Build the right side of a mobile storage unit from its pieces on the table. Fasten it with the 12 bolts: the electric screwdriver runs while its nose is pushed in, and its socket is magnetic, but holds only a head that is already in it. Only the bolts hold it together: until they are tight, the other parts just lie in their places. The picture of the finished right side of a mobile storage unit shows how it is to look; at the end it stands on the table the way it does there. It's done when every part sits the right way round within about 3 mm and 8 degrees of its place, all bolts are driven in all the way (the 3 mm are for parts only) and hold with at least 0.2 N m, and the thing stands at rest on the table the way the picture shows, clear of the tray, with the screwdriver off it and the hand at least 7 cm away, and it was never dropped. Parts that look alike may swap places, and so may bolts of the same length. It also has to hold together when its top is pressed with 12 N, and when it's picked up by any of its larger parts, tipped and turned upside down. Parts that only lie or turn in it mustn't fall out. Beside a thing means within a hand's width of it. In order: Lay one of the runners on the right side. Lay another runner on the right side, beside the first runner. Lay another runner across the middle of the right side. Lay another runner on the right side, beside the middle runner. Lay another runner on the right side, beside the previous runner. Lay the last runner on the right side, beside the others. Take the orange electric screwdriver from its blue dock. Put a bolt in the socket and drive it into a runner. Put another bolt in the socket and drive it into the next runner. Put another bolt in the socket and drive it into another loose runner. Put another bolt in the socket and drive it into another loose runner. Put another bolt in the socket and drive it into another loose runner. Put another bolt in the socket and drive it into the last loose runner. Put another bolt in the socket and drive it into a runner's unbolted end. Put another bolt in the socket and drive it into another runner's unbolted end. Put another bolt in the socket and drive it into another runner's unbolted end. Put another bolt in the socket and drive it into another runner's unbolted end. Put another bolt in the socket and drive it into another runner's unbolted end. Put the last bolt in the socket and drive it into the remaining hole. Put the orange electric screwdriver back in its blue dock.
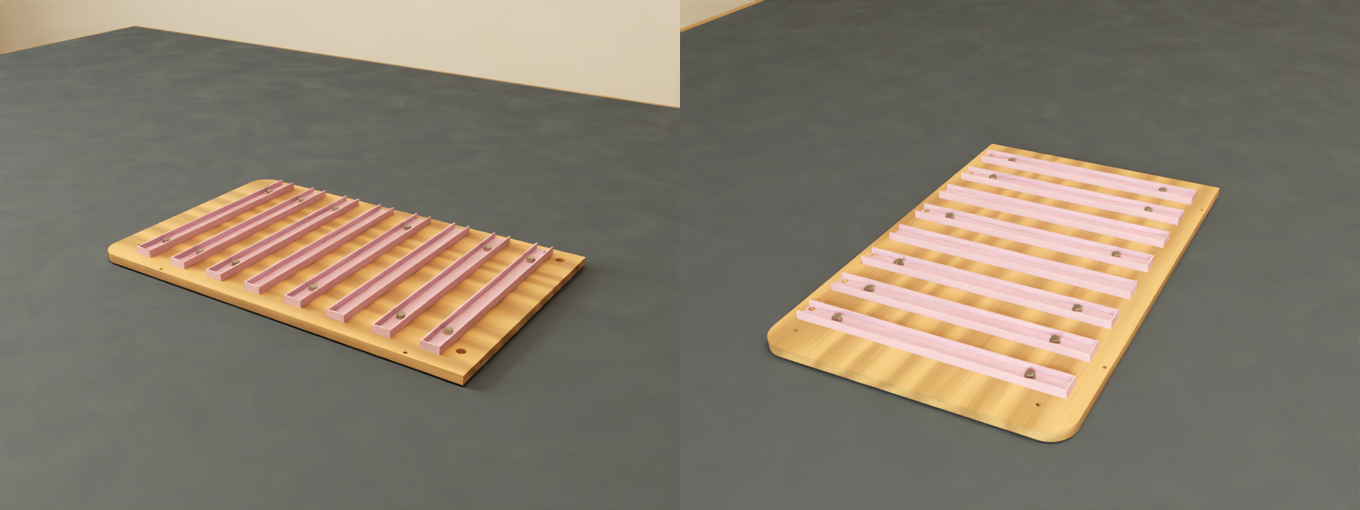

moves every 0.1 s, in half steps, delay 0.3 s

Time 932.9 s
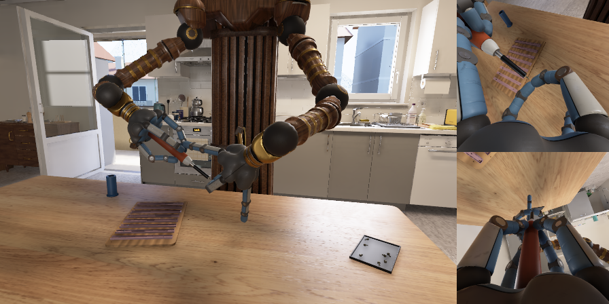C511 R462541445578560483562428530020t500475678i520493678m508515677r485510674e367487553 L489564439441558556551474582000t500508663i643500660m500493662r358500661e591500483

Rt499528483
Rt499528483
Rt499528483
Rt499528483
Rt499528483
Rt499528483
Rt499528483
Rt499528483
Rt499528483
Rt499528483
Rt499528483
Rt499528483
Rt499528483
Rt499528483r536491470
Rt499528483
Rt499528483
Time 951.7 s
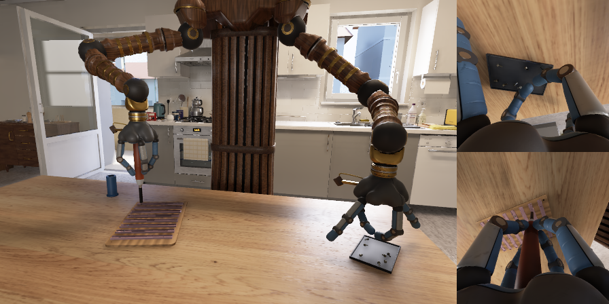C511 R422564474499600500589501545020t500475678i520493678m508514677r485511673e355453542 L605594418499600500474500597006t500512663i644500659m500487663r354500657e642494511

Rt498528483
Rt498528483
Rt498528483
Rt498528482
Rt498528482m494468476
Rt498528483
R500498502t498528483
R498504502t498528483 L498500502500504500500
R494510503t498528483 L494502499500510502500e497492486
R494512503t498528482 L490506499500518504500
R496510504t498528483 L486510499497526506500
R498506504t498528483 L484514499497532506500
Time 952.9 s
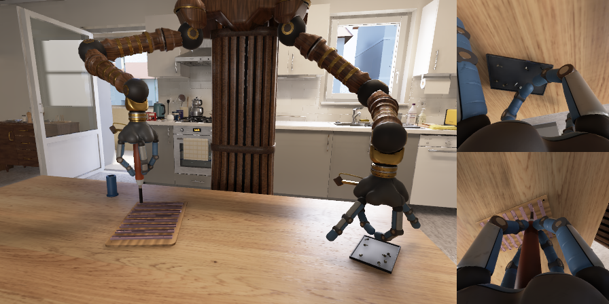C511 R421566474499600500589501545020t500475678i520493678m508514677r485511673e355453543 L604595418499600500478499598006t500512663i644500659m500487663r354500657e642493511

R500502502t498528483m494468477 L484516499499532506500
Rt498528483 L486516499499526506500
Rt498528483 L490516499500520504500
R498500500t498528483 L496514502
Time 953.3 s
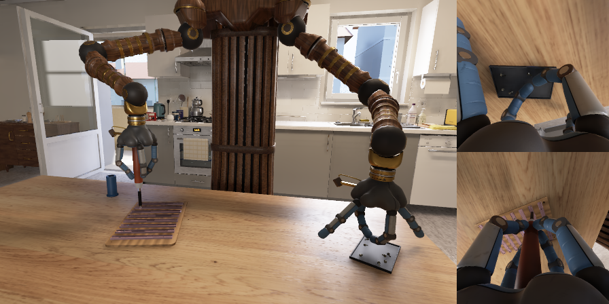C511 R420568475499600500589501545020t500475678i520493678m508514677r485511673e355455543 L600598417494600500501500600006t500512663i644500659m500487663r354500657e641493509

Rt498528483 L500512504t500497500i502500498m500503500
R498500500t498529482m493468477 L500506504t500495500m500505500
R500500500t498529482r537483467 Lt500495500m500505500
R502500502t498529482 L500502502500500502500t500500499m499500500
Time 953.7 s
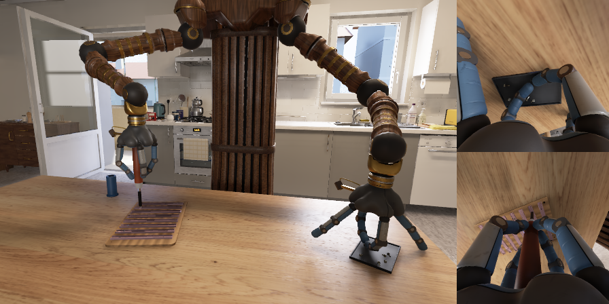C511 R420568474499600501589501545020t500475678i520493678m508514677r485511673e355455543 L599602417493600501510500600005t500512663i644500660m500488663r354500657e639494508

R504500504t498528483 Lt500498498i501500499m500504497r503500503
R502500504t498528483 L500500502t500497498i497500502r506500505
R499500506t498528483 Li495500504r507500506
R498500504t498528483 Li496500503r507500506
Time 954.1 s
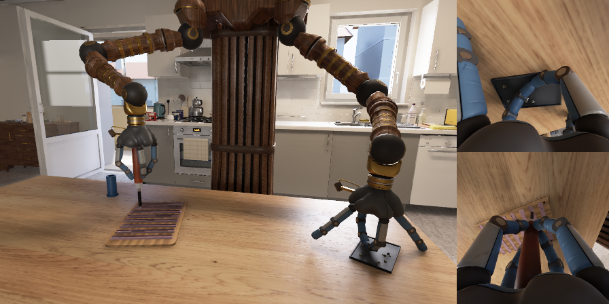C511 R420568474499600501589501545020t500475678i520493678m508514677r485511673e355455543 L599602417493600501510500600000t500509662i643500660m500491662r353500657e639494508

R496500502t498528483r537483468 L498500502i499500501r508500506
R496500500t498528483 L496500502
R498500498t498529482r536483468e505498488 Li501500499r508500506
R502502498t498529482 L496498504
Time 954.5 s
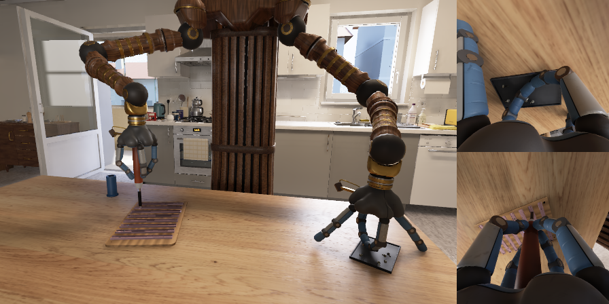C511 R420568475499600500589501545020t500475678i520493678m508514677r485511673e355455543 L599602417494600501510500600000t500508662i635500667m500492662r355500658e639494508

R504502498t498528482r537483467
R506500501t498528483 Li498500501
R504500504t498528483 Li496500502r507500506
R502502504t498528483 Li496500503
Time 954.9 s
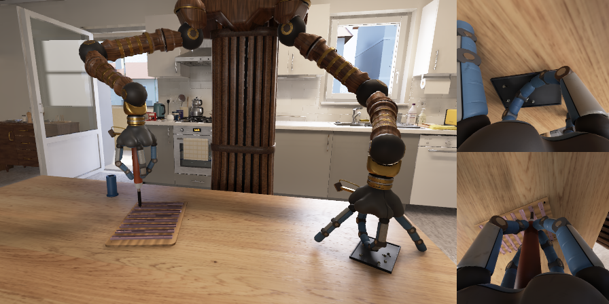C511 R420568474499600501589501545020t500475678i520493678m508514677r485511673e355454542 L599602417494600501510500600000t500508662i635500667m500492662r357500659e639494508

R498504504t498528483r537483468 Li495500503r508500506
Rt498528483 Li495500503
Rt498528482r536483468 Li498500501r508500506
R500504502t498528483 Li498500501
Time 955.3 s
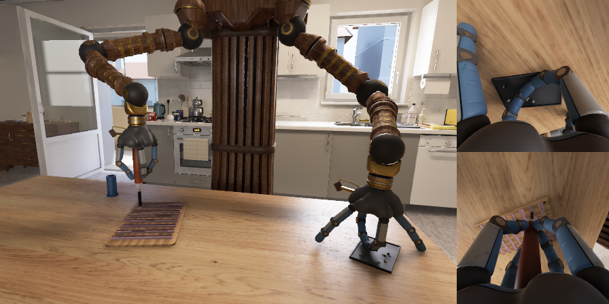C511 R421568474499600500589501545020t500475678i520493678m508514677r485511673e355454542 L599602417494600501510500600000t500508662i631500669m500492662r357500660e639494508

Rt498528483
Rt498528483r537483468
Rt498528483
R500502504t498528482r536483468
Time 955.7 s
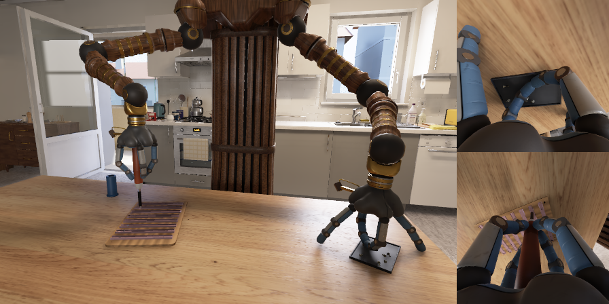C511 R420568474499600500589501545020t500475678i520493678m508514676r485511673e355454542 L599602417494600501510500600000t500507662i627500671m500492662r357500660e639494508

Rt498528483
Rt498528483
Rt498528483
R502496504t498528483
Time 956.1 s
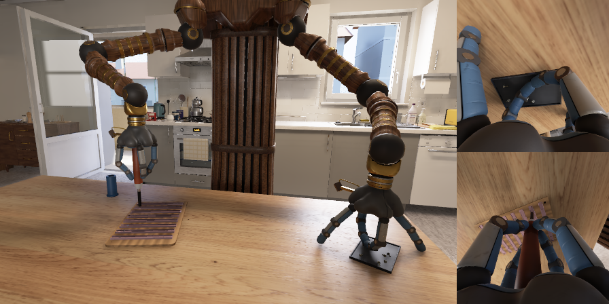C511 R420568474499600500589501545020t500475678i520493678m508514676r485511673e355454543 L599602417494600501510500600000t500507662i626500672m500492662r357500660e639494508

R502490504t498528483m493469478
R502486504t498528482r537483467
R504480502t498529482
R506484503t498529482
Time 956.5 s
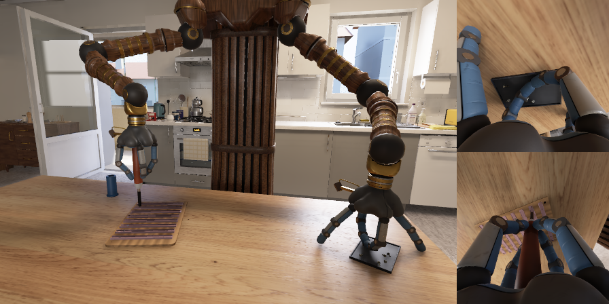C511 R420568474499600500589501545020t500475678i520493678m508514677r485511673e355454543 L599602417494600501510500600000t500507662i626500672m500492662r357500660e639494508

Rt498528483r537483468
Rt498528483
Rt498528483
Rt498529482
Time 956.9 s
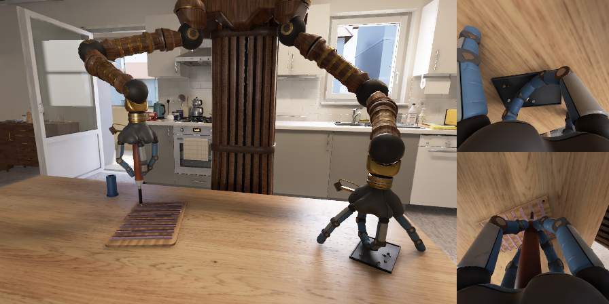C511 R421565475499600500589501545020t500475678i520493678m508514677r485511673e355453542 L599602417494600501510500600000t500507662i626500672m500492662r358500660e639494508

Rt498529482
Rt498528482
Rt498528483
Rt498528483
Rt498529482
Rt498529482
Rt498528482r537482468
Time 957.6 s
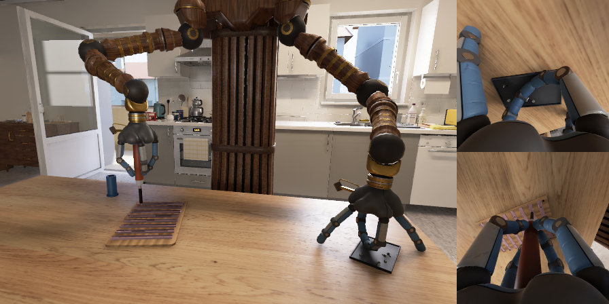C511 R421565475499600500589501545020t500475678i520493678m508514677r485511673e355453542 L599602417494600501510500600000t500507662i626500672m500492662r358500660e639494508

Rt498528483
Rt498528482r536482468
Rt498528482
Rt498528482
Rt498528482
Rt498528482
Rt498528482
Rt498528482
Rt498528482
Rt498528482
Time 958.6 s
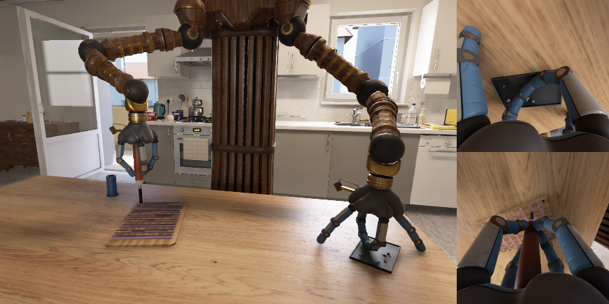C511 R421565475499600500589501545020t500475678i520493678m508514677r485511673e355453542 L599602417494600501510500600000t500507662i626500672m500492662r358500660e639494508

Rt498528482
Rt498528482
Rt498528482
Rt498528482
Rt498528482
Rt498528482
Rt498528482
Rt498528482
Rt498528482
Rt498528482
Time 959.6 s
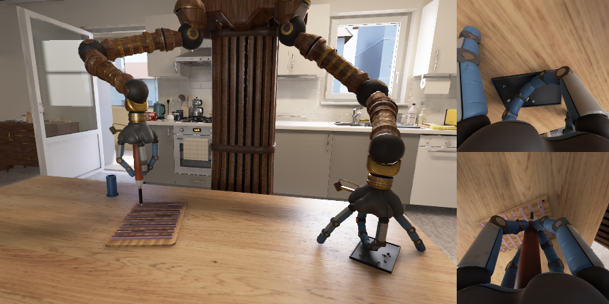C511 R421565475499600500589501545020t500475678i520493678m508514677r485511673e355453542 L599602417494600501510500600000t500507662i626500672m500492662r358500660e639494508

Rt498528482
Rt498528482
Rt498528482
Rt498529482
Rt498529482
Rt498528482
Rt498528482
Rt498528482
Rt498529482m493470479
Rt498529482
Rt498528482
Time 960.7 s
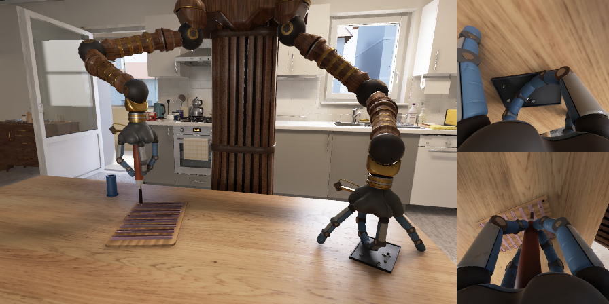C511 R421565475499600500589501545020t500475678i520493678m508514677r485511673e355453542 L599602417494600501510500600000t500507662i626500672m500492662r358500660e639494508

Rt498528482
Rt498528482
Rt498529482
Rt498529482
Rt498528482
Rt498528482
Rt498528482
Rt498529482
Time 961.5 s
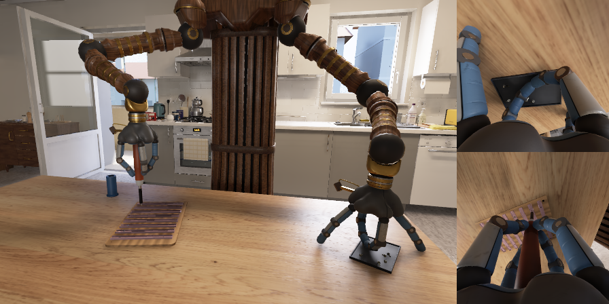C511 R421565475499600500589501545020t500475678i520493678m508514677r485511673e355453542 L599602417494600501510500600000t500507662i626500672m500492662r358500660e639494508

Rt498529482
Rt498528482
Rt498528482
Rt498528482
Rt498529482
Rt498529482
Rt498528482
Rt498528482r536481468
Rt498528482
Rt498529482
Rt498529482
Rt498529482
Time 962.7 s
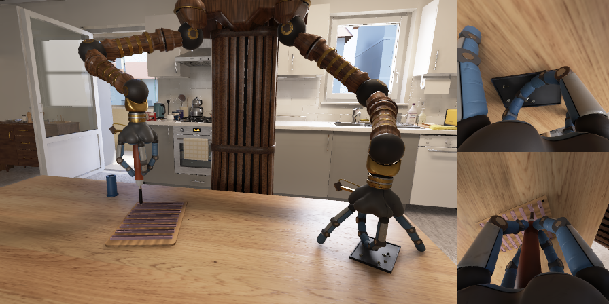C511 R421565475499600500589501545020t500475678i520493678m508514677r485511673e355453542 L599602417494600501510500600000t500507662i626500672m500492662r358500660e639494508

Rt498528482
Rt498529482
Rt498529482
Rt498529482
Rt498529482
Rt498529482
Rt498529482
Rt498529482
Rt498529482
Rt498529482
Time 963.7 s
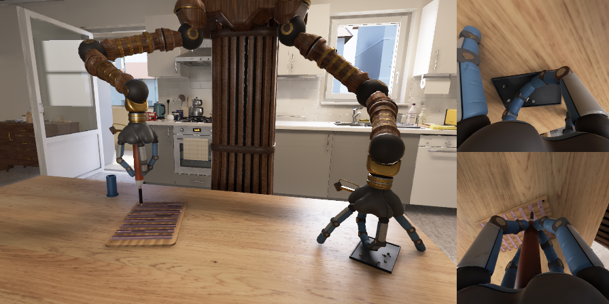C511 R421565475499600500589501545020t500475678i520493678m508514677r485511673e355453542 L599602417494600501510500600000t500507662i626500672m500492662r358500660e639494508

Rt498529482i462507473m493471480
Rt498529482
Rt498529482
Rt498529482
Rt498529482
Rt498529482
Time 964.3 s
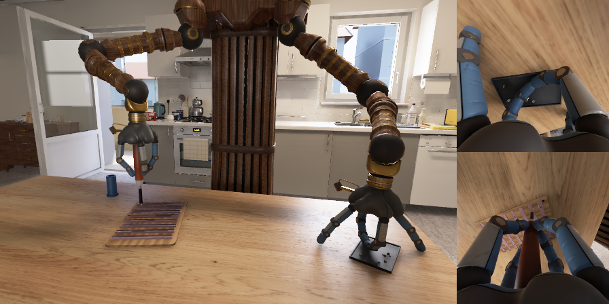C511 R421565475499600500589501545020t500475678i520493678m508514677r485511673e355453542 L599602417494600501510500600000t500507662i626500672m500492662r358500660e639494508

Rt498529482
Rt498529482
Rt498529482
Rt498529482
Rt498529482
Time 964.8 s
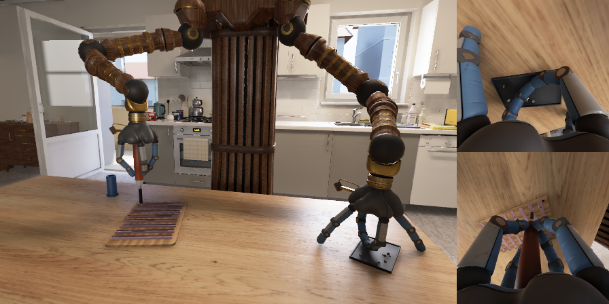C511 R421565475499600500589501545020t500475678i520493678m508514677r485511673e355453542 L599602417494600501510500600000t500507662i626500672m500492662r358500660e639494508

Rt498529482
Rt498529482
Rt498529482
Rt498529482
Rt498529482
Rt498529482
Rt498529482
Rt498529482
Rt498529482
Rt498529482
Rt498529482
Rt498529482
Rt498529482
Rt498529482
Rt498529482
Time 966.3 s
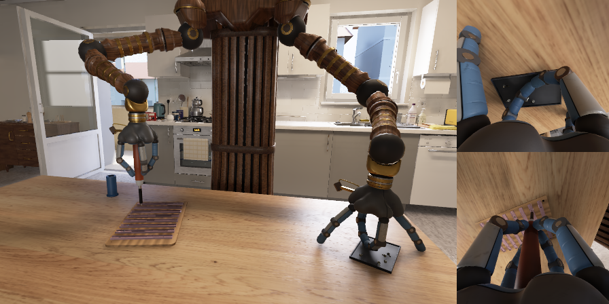C511 R421565475499600500589501545020t500475678i520493678m508514677r485511673e355453542 L599602417494600501510500600000t500507662i626500672m500492662r358500660e639494508

Rt498529482
R500500502t498529482
R498504502t498529482
R498508502t498529482
R498510500t498529482
R498508500t498529482
Rt498529482
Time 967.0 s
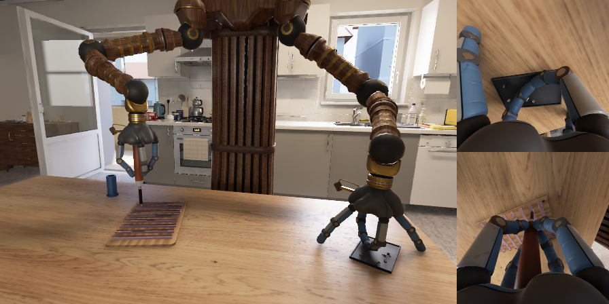C511 R421566474499600500589501545020t500475678i520493678m508514677r485511673e355454542 L599602417494600501510500600000t500507662i626500672m500492662r358500660e639494508

R500502502t498529482
Rt498529482 Lr508500506
Rt498529482
Rt498529482
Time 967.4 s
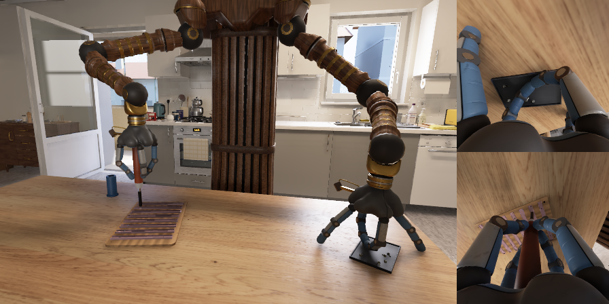C511 R421568474499600500589501545020t500475678i520493678m508514677r485511673e355454542 L599602417494600501510500600000t500507662i626500672m500492662r358500660e639494508

Rt498529482
R500502500t498529482
Rt498529482
R498500500t498529482
R496502502t498529482
R496502504t498529482
R497502506t498529482
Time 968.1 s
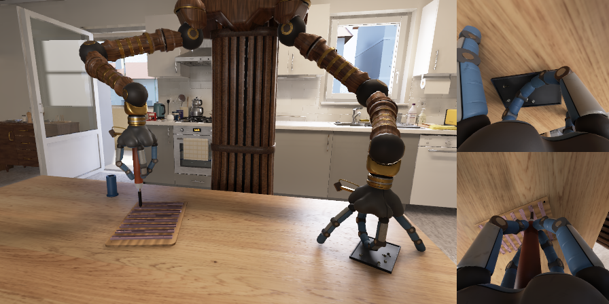C511 R420568474499600501589501545020t500475678i520493678m508514677r485511673e355454542 L599602417494600501510500600000t500507662i626500672m500492662r358500660e639494508

R499502506t498529482m493472481r536480468
R502502504t498529482
R504502502t498529482
R504502500t498529482
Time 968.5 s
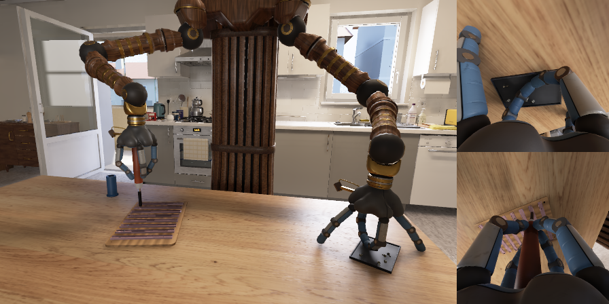C511 R420568474499600500589501545020t500475678i520493678m508514677r485511673e355455543 L599602417494600501510500600000t500507662i626500672m500492662r358500660e639494508

R502502498t498529482
R498502498t498529482
R496502500t498529482
R496502502t498529482
